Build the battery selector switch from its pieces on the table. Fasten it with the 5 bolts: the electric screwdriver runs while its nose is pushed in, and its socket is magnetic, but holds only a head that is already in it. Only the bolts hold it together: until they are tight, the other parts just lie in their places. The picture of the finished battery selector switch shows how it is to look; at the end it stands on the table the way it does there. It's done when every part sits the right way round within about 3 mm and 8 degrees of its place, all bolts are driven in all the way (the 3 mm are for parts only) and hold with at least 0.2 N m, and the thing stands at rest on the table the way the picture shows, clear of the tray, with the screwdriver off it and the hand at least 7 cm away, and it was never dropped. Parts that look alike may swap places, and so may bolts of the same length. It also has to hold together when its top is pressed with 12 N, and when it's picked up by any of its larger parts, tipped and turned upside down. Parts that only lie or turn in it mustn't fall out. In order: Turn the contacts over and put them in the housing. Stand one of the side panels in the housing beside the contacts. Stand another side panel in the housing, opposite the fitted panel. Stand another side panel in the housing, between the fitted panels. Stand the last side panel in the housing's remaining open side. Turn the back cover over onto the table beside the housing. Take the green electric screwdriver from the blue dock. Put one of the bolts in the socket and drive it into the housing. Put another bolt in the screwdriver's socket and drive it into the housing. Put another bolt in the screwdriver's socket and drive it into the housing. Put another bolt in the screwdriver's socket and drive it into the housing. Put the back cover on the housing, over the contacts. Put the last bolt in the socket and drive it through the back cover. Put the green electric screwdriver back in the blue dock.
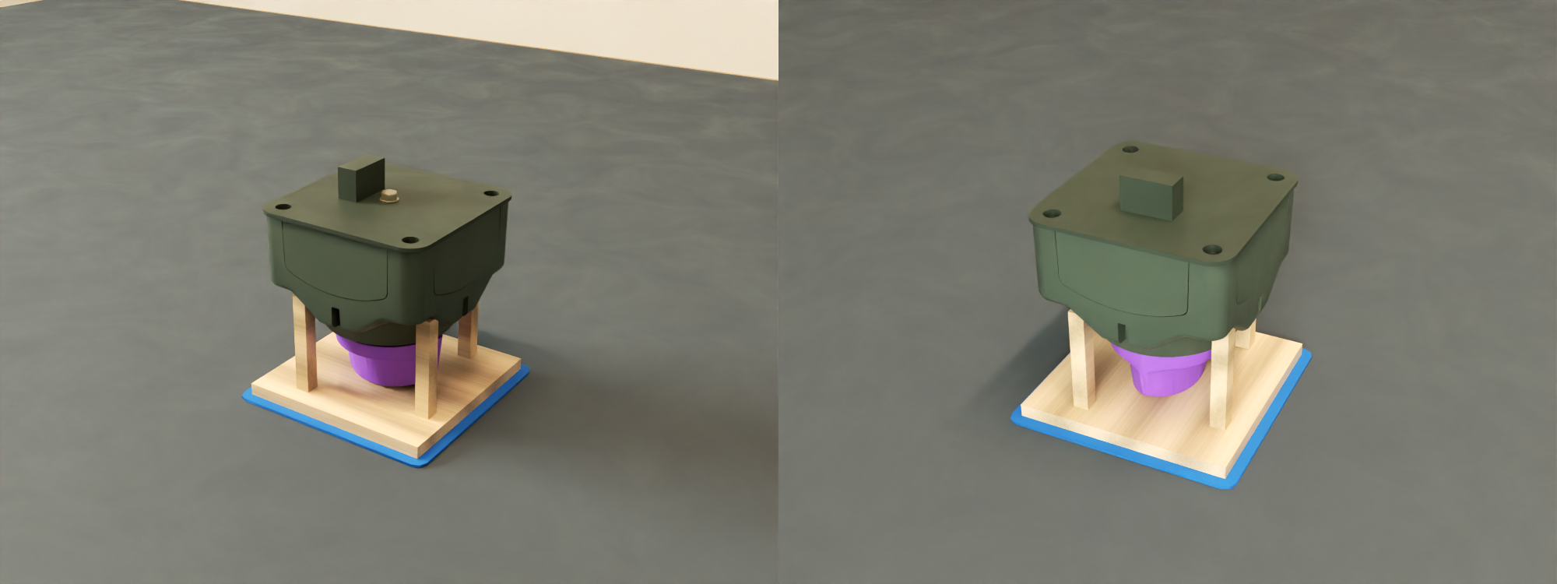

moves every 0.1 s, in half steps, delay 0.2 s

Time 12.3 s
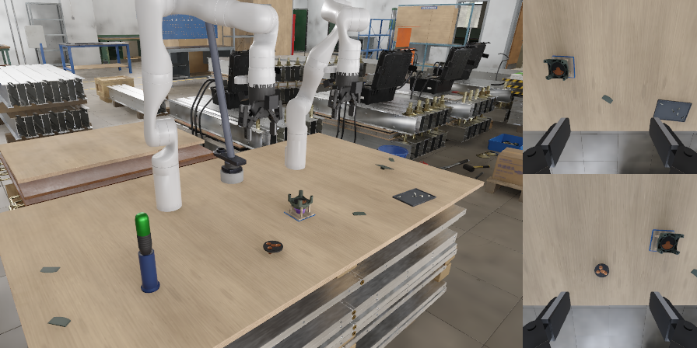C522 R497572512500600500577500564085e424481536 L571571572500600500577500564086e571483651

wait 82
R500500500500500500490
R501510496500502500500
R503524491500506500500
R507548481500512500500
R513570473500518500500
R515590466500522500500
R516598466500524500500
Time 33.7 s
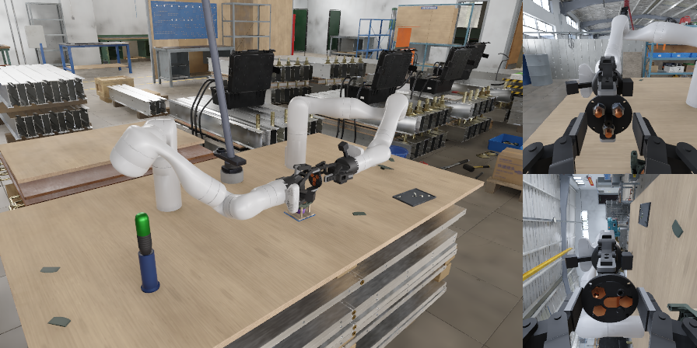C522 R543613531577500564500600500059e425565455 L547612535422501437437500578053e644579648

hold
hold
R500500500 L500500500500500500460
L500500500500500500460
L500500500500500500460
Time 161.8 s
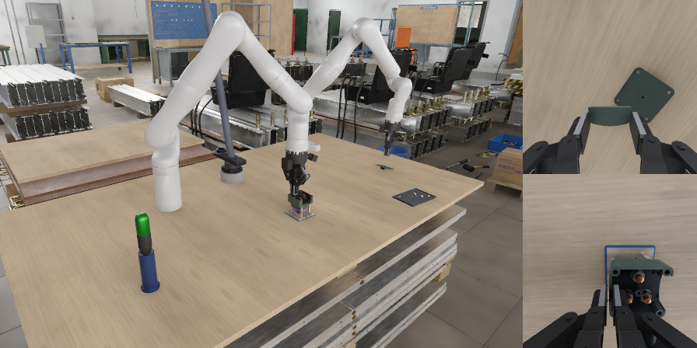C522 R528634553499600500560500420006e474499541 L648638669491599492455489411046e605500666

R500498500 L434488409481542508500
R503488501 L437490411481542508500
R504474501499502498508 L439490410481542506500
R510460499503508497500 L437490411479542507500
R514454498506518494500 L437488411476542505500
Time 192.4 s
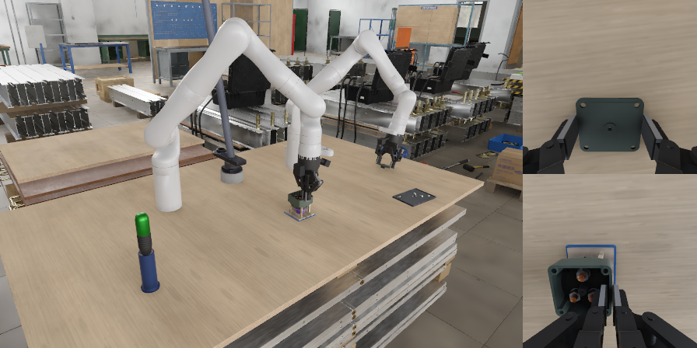C522 R538634540500600500560500420006e478504534 L645648659477596485445500584068e614514693

R506458498514514491500 L444462427481494519500
R509466495523522487500 L433472412477492520500
R511482495530528482500 L430476409476492522500
R510490493534530481500 L430480409476492522500
R512488492536532480500 L430478409476490522500e513516508
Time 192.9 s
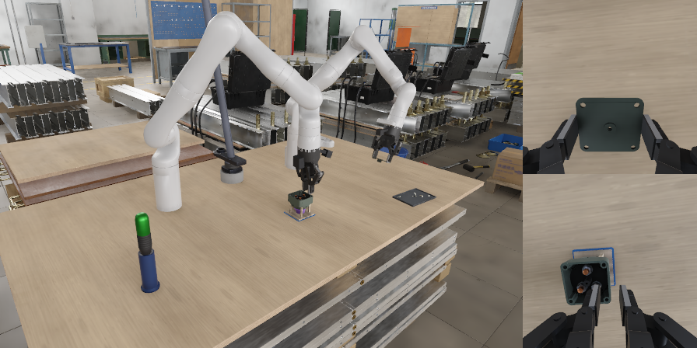C522 R539626540505600506555503416022e470499530 L635637646469591474442504581068e610510694

R511488495538532482500 L432478408476490522500
R509490495540530486500e459518421 L431478406476492522500
R510488493542528487500 L432480408478494524500
R511488495543528489500 L432478408478492524500
R510488493545526488500 L432476408476492524500
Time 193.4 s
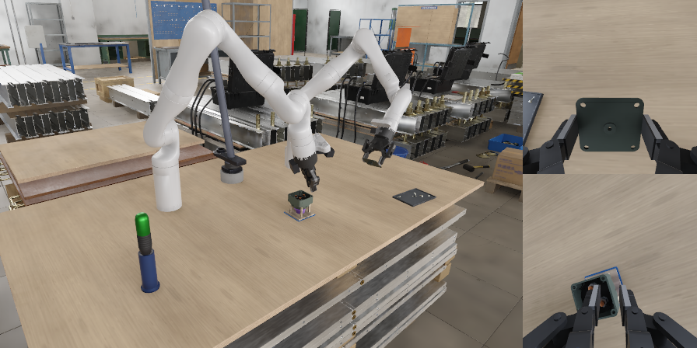C522 R542622538527590534529526408022e459501512 L615631619455575451434509574068e613514696

R511486496545524490500 L430476409476492524500
R510490491546524492500 L428476411478494524500
R511488495548522493500 L430476411478494524500
R510490493548520493500 L430478411478494524500
R511486495549518495500 L430478411479494526500
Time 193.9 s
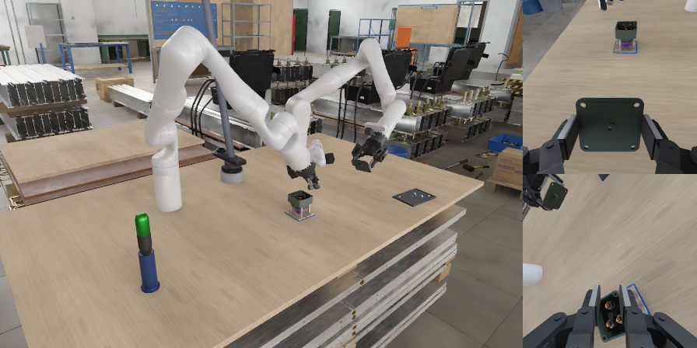C522 R545618537545569557512558420022e449513488 L597625595445553436428508569068e622527697

R508486493549516497500 L431476413479494526500
R510488491549514497500 L431474415479494526500e550614478
R508488493551512497500 L431474413479496526500
R508488493552510498500 L431474413478496524500
R511488495550508499500 L438480421482496522500
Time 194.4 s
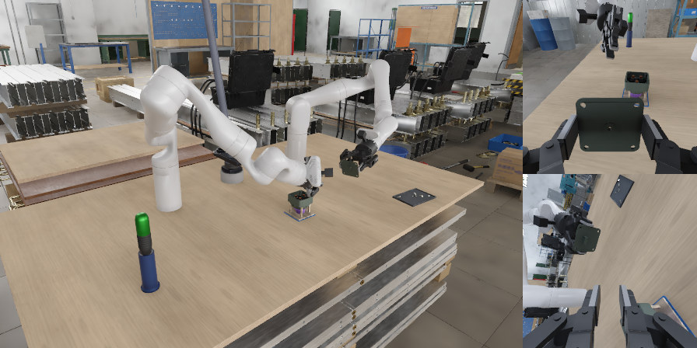C522 R548615535557539572503587451022e440535469 L580619571439527426424505564068e636551693

R514488498550506499500 L447484431483496520500
R523490514542502500500 L461488447486496517500
R534492527531500499500 L472492465491498511500
R532496534518500498500 L486496481
R520502525
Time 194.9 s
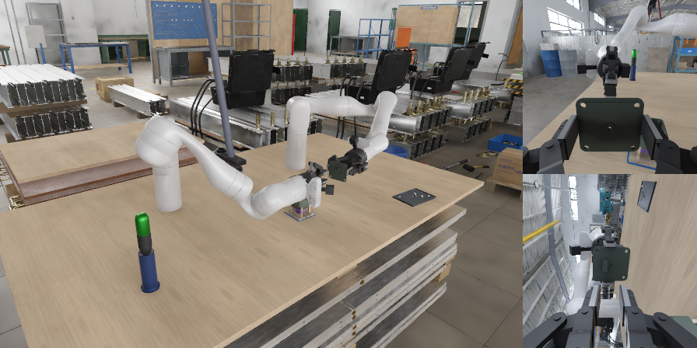C522 R551612534562506578500600492022e439561459 L565614552438503422422501563068e644585682

R510500513
hold
hold
hold
hold
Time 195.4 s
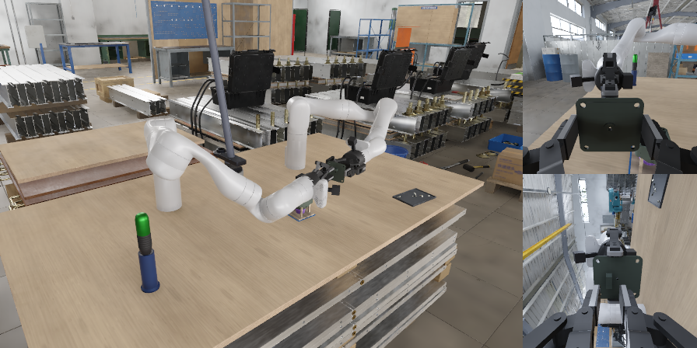C522 R556611540562499579501600500022e444568459 L563613549438500422422500562068e644589680

R500500500
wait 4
R501500502
R506500506
R512498513
R516498518
R517498520499500503500
R515500521
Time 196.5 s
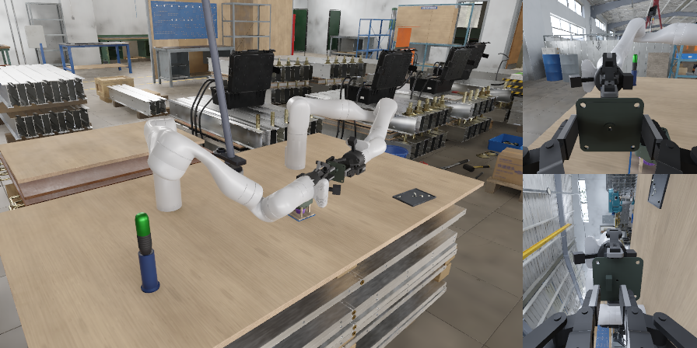C522 R557611541562500579501600500022e445568459 L563613549438500422422500562068e644590680

R511498515
R507502508
hold
hold
R500498500500500500478
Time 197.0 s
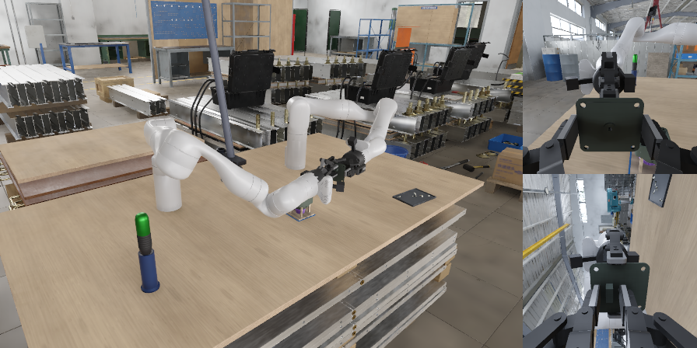C522 R561611545562501579500600499022e449568460 L563613549438500422422500562068e644590680

hold
R500500500
hold
hold
hold
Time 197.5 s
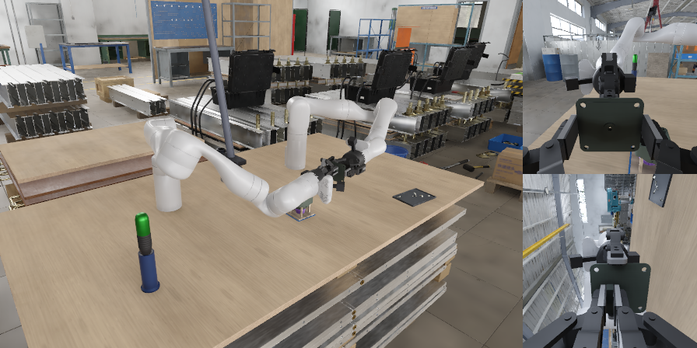C522 R561611546562501579500600499007e449568461 L563613549438500422422500562068e644590680

hold
hold
hold
hold
L500500500500500500517
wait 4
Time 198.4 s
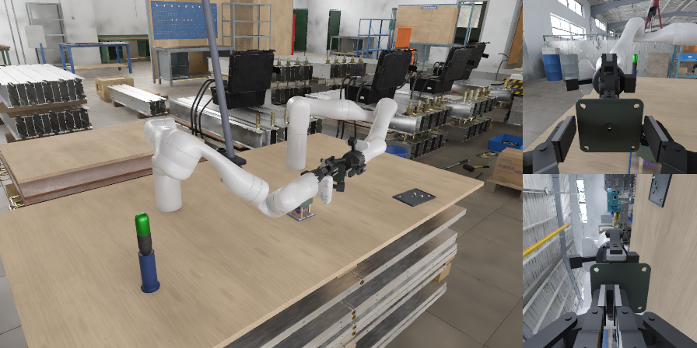C522 R561611546562501579500600499007e449568460 L563613549438500422422500562085e644590680

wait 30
R497500497 L501500502
R490500487 L510498512
R482502483496500501500 L522498524
R475508495485500505500 L539494538e494456542
R476516522474498510500 L550488545
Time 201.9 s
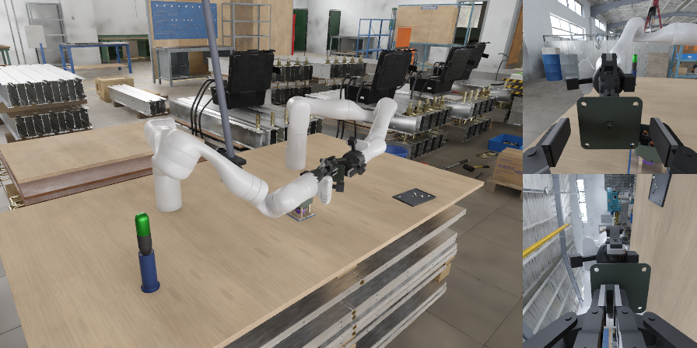C522 R560611545562501579500600499007e448568460 L564613550438500422422500562085e644589681

R489526552462498514500 L561474548
R496532575455496518500 L559468542
R489534579452494519500 L545470530e487444527
R478534565450494520500 L526480517
R468532558452494519500
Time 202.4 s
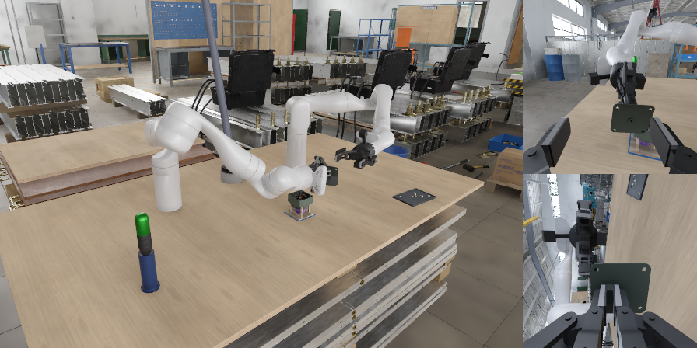C522 R556616553559526577491596474007e450550466 L577608562438501421421500562085e640574694

R464530551452492521500
R462532541454490521500 L499500498
R463528535458490519500
R461524531462490518500 L500500500
R467520527466492517500
